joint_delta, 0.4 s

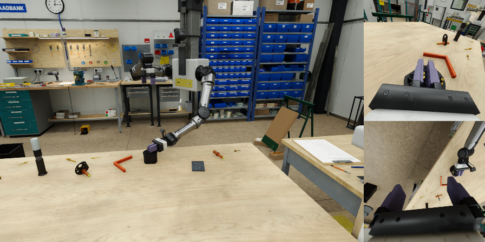R joints 88 5 -64 83 85 -115 76, 516 40 470, 0 0 -100, 0 100 0, 94. L joints 35 21 -36 48 66 15 153, 739 306 97, 100 -5 -6, -5 -100 0, 9. Torso joints 408. Base. Camera 1494 1293 689, -69 -65 -32, -68 73 -1

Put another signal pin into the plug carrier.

R500501500501500499500500 L395420777660524330245501 B500500500
